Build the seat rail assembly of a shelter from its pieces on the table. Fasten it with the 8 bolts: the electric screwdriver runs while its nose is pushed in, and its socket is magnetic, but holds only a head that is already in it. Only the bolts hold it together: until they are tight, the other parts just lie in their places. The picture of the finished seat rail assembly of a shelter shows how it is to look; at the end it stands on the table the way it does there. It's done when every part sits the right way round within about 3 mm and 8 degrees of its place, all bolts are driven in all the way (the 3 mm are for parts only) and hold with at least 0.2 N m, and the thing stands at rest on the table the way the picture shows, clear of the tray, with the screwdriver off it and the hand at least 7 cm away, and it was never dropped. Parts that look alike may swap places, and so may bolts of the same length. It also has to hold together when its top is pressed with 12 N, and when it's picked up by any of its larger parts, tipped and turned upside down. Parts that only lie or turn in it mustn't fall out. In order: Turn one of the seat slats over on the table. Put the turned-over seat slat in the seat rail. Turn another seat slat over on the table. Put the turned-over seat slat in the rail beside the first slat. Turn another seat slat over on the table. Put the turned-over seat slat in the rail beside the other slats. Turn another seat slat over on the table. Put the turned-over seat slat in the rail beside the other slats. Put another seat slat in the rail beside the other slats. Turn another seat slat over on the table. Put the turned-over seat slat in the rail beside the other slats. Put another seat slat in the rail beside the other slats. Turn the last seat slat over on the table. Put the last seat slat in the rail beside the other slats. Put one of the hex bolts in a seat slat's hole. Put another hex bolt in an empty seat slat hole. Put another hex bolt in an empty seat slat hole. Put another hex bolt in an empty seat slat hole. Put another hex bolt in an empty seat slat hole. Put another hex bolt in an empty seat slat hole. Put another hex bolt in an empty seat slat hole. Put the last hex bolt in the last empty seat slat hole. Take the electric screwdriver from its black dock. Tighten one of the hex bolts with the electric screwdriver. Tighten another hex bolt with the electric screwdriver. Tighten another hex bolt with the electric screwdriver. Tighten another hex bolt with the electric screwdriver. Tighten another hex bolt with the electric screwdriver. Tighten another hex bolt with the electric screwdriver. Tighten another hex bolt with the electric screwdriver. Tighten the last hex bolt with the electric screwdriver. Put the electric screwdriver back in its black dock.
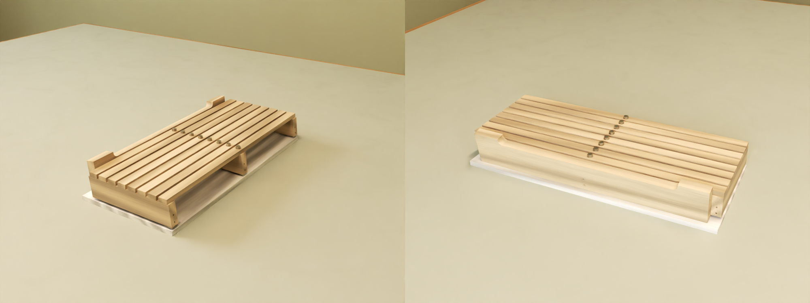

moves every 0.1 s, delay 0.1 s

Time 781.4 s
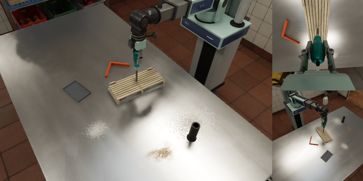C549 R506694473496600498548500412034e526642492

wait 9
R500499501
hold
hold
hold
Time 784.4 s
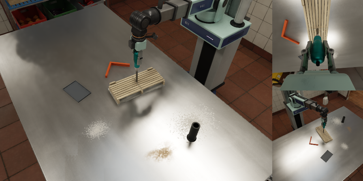C549 R506695473496600497548500412034e526643492

R500502501500500500500
hold
R500503500
R500503500
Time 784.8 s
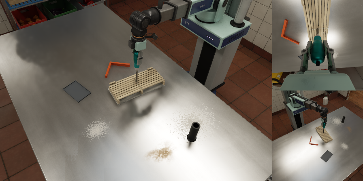C549 R506696473496600497548500412034e527643492

hold
R500503500
hold
hold
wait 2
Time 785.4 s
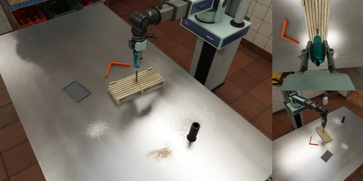C549 R506696473496600497548500412034e526643492

hold
hold
hold
hold
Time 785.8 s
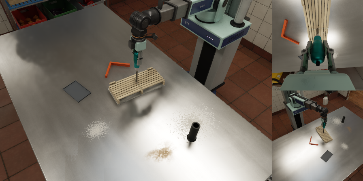C549 R506696473496600497548500412034e526643492

R500504500
hold
R500505500
hold
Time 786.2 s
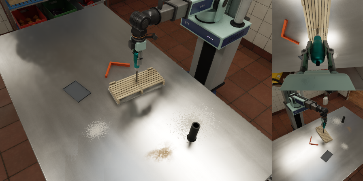C549 R506696473496600497548500412034e526643492

hold
hold
R500504500
R500505500
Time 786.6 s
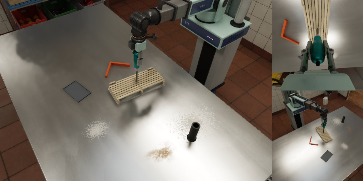C549 R506696473496600497548500412034e526644492

hold
hold
hold
hold
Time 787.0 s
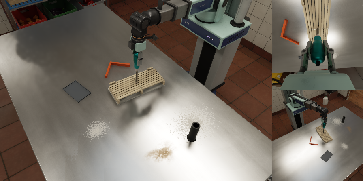C549 R506696473496600497548500412034e526644492

R500505500
hold
hold
hold
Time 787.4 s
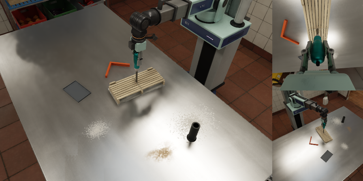C549 R506697473496600497548500412034e526644492

hold
R500505500
hold
hold
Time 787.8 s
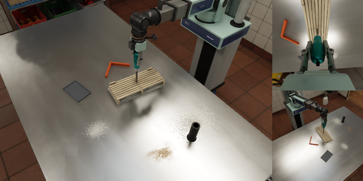C549 R506697473496600497548500412034e526644492

hold
hold
R500505500
hold
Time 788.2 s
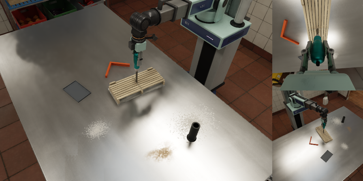C549 R506697473496600497548500412034e526644492

hold
hold
hold
hold
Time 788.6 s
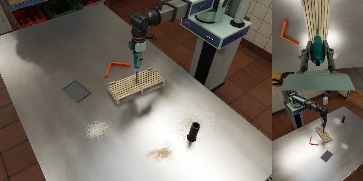C549 R506697473496600497548500412034e527644492

R500505500
hold
hold
hold
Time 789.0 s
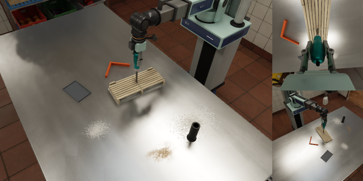C549 R506697473496600497548500412034e526644492

R500505500
hold
hold
hold
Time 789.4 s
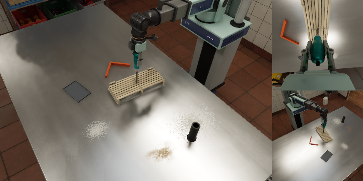C549 R506697473496600497548500412034e527645492

R500505500
hold
hold
R500505500
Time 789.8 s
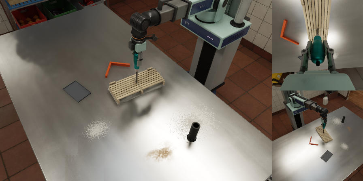C549 R506697473496600497548500412034e527645492

hold
hold
hold
hold
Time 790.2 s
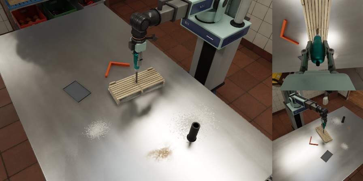C549 R506698473496600497548500412034e527645492

hold
hold
hold
hold
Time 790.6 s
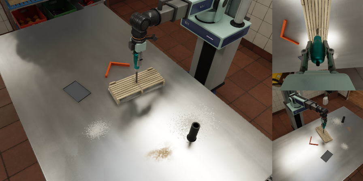C549 R506698473496600497548500412034e527645492

hold
hold
hold
hold
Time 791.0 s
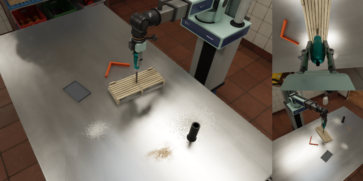C549 R506698473496600497548500412034e527645492

hold
hold
hold
hold
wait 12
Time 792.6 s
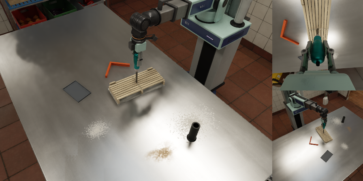C549 R506698473496600497548500412034e527645492

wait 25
R500503501
R500500501
R503499500500500501500
R507500499500500504500
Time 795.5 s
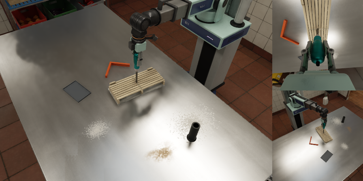C549 R506697473496600497548500412034e527644492

R513502499501500508500
R518503499501500511500
R522504499500501514500
R525505500500500517500
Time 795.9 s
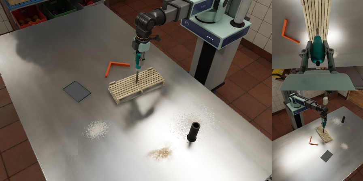C549 R510697472487599498548504412034e534644492

R527507499500500518500
R527508498500500518500
R524508498500500516500
R520508499500500513500
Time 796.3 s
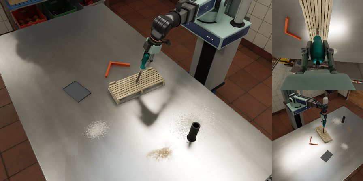C549 R519698472466594498546515412034e553649493

R515506500499500510500
R512505500499500507500
R507500500499499504500
R504493500
